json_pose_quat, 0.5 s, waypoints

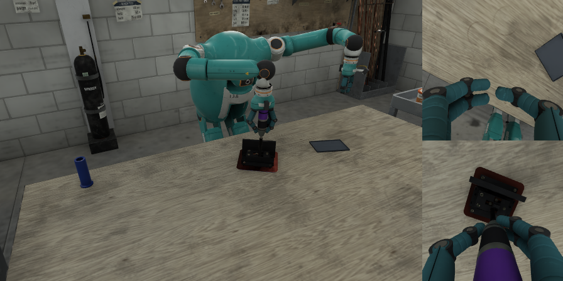R 552 -143 164, -6 3 -100, 21 98 1, 19, tips 0 -19 145, 12 14 146, -12 21 145. L 436 405 183, 0 0 -100, 49 -87 0, 7, tips 0 13 130, 12 -11 131, -12 -12 131. Base. Camera 1411 -722 664, -81 35 -47, 41 91 -3
{"right": {"position": [0.552, -0.143, 0.164], "rotation": [0.033, -0.107, -0.994, -0.010], "gripper": 0.019, "thumb": [0.000, -0.019, 0.145], "index": [0.012, 0.014, 0.146], "middle": [-0.012, 0.021, 0.145]}, "left": {"position": [0.436, 0.405, 0.183], "rotation": [0.001, 0.967, 0.256, -0.002], "gripper": 0.007, "thumb": [0.000, 0.013, 0.130], "index": [0.012, -0.011, 0.131], "middle": [-0.012, -0.012, 0.131]}, "base": [0.000, 0.000, 0.000]}

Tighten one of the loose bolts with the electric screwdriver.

{"right": {"position": [0.555, -0.116, 0.204], "rotation": [0.029, -0.103, -0.994, -0.014], "gripper": 0.005, "thumb": [0.000, 0.008, 0.132], "index": [0.012, -0.002, 0.138], "middle": [-0.012, -0.006, 0.132]}, "left": {"position": [0.436, 0.406, 0.183], "thumb": [0.000, 0.012, 0.130], "index": [0.012, -0.012, 0.131]}}
